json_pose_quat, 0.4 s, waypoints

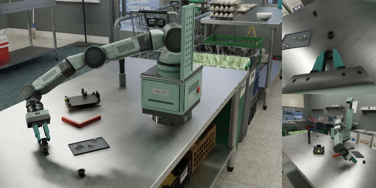R 366 476 24, -65 45 -61, 57 82 0, 27. Camera -629 1469 713, 44 -83 -35, -88 -47 -2
{"arm": {"position": [0.366, 0.476, 0.024], "rotation": [0.421, -0.271, -0.855, -0.131], "gripper": 0.027}}

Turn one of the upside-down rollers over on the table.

{"arm": {"position": [0.364, 0.477, 0.034], "rotation": [0.298, -0.287, -0.905, -0.094], "gripper": 0.022}}
